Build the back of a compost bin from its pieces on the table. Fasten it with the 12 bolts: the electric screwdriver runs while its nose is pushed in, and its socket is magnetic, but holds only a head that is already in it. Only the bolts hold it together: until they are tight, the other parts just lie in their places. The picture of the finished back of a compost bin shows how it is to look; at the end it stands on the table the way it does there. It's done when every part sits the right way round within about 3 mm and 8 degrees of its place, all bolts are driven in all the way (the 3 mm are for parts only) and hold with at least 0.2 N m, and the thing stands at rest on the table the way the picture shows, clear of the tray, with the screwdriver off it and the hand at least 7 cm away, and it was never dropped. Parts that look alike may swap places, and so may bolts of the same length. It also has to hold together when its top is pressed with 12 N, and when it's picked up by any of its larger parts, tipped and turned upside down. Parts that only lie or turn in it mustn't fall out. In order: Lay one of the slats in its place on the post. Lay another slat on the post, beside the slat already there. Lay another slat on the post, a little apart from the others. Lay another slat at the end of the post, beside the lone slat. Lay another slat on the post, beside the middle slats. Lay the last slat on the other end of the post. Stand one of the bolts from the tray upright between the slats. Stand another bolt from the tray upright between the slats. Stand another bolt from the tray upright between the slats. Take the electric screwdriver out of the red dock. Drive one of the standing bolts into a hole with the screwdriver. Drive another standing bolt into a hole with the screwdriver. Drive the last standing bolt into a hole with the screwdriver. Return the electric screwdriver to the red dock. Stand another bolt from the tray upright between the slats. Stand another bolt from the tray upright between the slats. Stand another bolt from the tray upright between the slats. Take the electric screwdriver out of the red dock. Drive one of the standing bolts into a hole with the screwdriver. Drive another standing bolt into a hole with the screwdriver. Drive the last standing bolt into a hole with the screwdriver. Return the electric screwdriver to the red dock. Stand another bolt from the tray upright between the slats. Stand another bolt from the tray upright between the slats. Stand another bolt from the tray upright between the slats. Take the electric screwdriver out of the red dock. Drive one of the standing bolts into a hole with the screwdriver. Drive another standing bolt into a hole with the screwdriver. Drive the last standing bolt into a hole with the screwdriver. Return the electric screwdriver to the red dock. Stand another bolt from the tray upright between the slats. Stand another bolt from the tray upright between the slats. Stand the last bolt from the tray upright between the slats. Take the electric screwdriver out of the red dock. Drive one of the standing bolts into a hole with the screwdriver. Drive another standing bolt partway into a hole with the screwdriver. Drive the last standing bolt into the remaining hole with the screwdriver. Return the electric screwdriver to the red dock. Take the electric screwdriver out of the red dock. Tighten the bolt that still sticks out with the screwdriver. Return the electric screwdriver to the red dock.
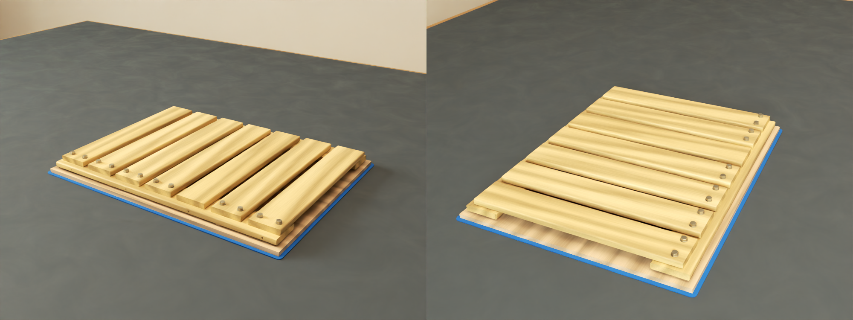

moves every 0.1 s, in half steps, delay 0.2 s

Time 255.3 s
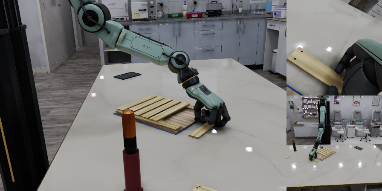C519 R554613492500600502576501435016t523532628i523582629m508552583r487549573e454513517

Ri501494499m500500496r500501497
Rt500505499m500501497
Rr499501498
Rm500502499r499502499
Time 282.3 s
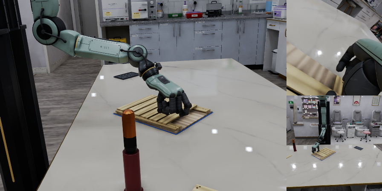C519 R523603498507600495573491432030t522523629i522590630m508553589r487548580e412523522

R532492556508498507500
R532492556508500507500
R528492547505500506500
R521494534504500505500
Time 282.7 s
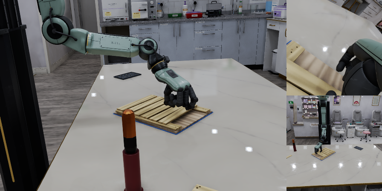C519 R530601511503600500573498432030t522523629i522590630m508553589r487548580e420523523

R512496519504500502500
hold
hold
hold
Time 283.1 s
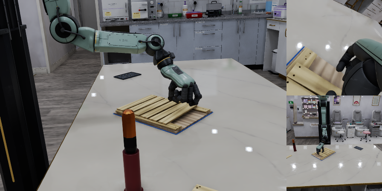C519 R533600516500600501573501432030t522523629i522590630m508553589r487548580e424522523

hold
hold
hold
hold
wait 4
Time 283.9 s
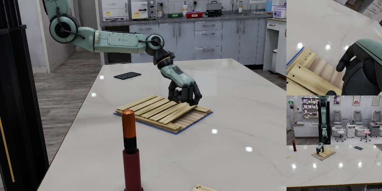C519 R533600516501600502573501432030t522523629i522590630m508553589r487548580e424522523

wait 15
R499500498
R491502484499500498500
R480506470498500497500
R472508456495500496500
R469508446494500495500
R468506444494500492500
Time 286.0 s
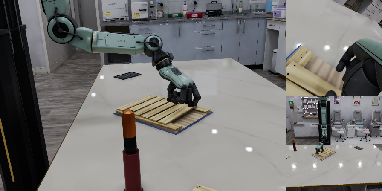C519 R530601511502600500573499432030t522523629i522590630m508553589r487548580e419523523

R466506445494500492500
R466506445494500495500
R468506444494500495500
R468508444494500492500
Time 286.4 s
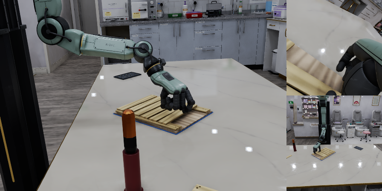C519 R523602499507600496573492433030t522523629i522590630m508553589r487548580e411523522

R467508447494500492500
R470504455494500495500
R476504465495502496500
R489508478
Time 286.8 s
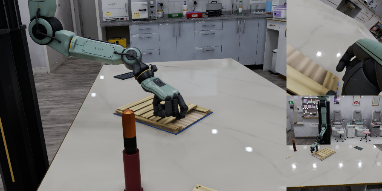C519 R516604486512599492573486433030t522523629i522590630m508553589r487548580e404523524

R497514492497500500500
R500516497
R500514500
R501506502
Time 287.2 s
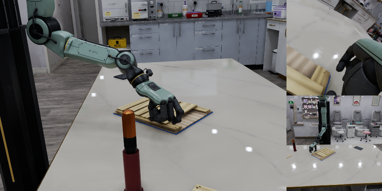C519 R514606482513599490573484433030t522523629i522590630m508553589r487548580e404523525

R502502503
R504500502
R504500502
R502500503
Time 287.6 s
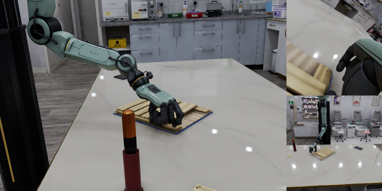C519 R514607483513599490573484433030t522523629i522590630m508553589r487548580e405523524

R502498503
R501492502
R501486502
R507488512501500502500
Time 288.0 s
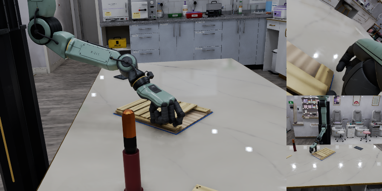C519 R515607483513599490573484433030t522523629i522590630m508553589r487548580e405523524

R517490525502500503500
R527492539505500504500
R530494550506500505500
R531494554506500508500
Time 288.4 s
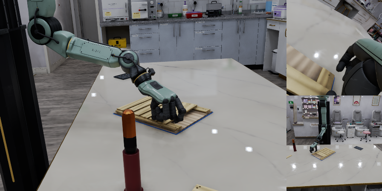C519 R517604487511599491573486433030t522523629i522590630m508553589r487548580e407523523

R532492556506500508500
R532490556508500507500
R532490556508500507500
R532490556508498507500
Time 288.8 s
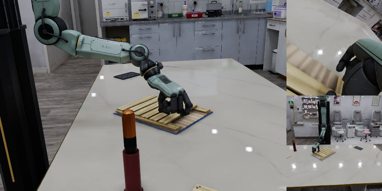C519 R524603500507600495573492432030t522523629i522590630m508553589r487548580e414523522

R533490553508498507500
R528492547505500506500
R519496538504500505500
R510498520
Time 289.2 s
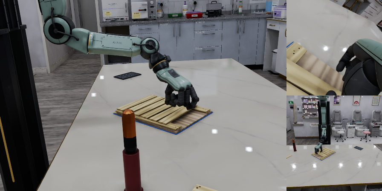C519 R531601512502600500574499432030t522523629i522590630m508553589r487548580e423522523

hold
R500498500
hold
hold
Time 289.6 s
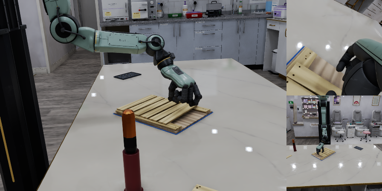C519 R533600516500600501574501432030t522523629i522590630m508553589r487548580e424522523

hold
hold
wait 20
R497502492
R487504477498500497500
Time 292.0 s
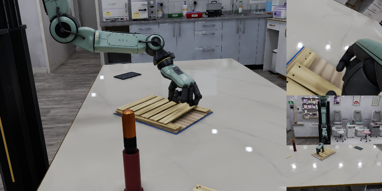C519 R533600516500600501574501432030t522523629i522590630m508553589r487548580e424522523

R477504460496500495500
R470504447495500494500
R466506443495500494500
R466508445494500495500
